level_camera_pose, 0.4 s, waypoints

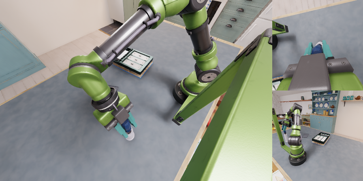R -26 343 72, 37 87 -33, -67 0 -75, 34. Camera 533, 0 84 55, 100 0 0
R493586268537587467433500425034

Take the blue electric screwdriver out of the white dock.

R493567268537587467433500426000
